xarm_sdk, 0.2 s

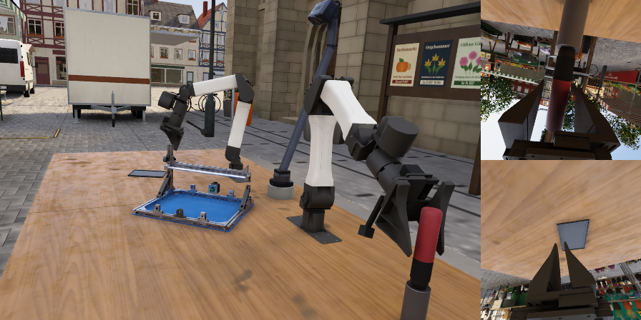R 305 -402 117, 32 -12 -94, 34 94 0, 13. L 147 728 152, 18 89 -42, -98 20 -1, 58. Camera 655 1112 408, -39 -90 -21, -92 39 5
right.set_servo_cartesian([305.3, -401.6, 117.1, -179.7, 20.0, 160.4])
right.set_gripper_position(152)
left.set_servo_cartesian([146.5, 728.3, 151.9, -178.6, 65.2, -100.1])
left.set_gripper_position(657)

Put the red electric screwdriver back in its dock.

right.set_servo_cartesian([305.1, -401.5, 116.9, -179.8, 20.0, 160.5])
left.set_servo_cartesian([142.7, 709.3, 160.5, -178.6, 65.5, -100.1])
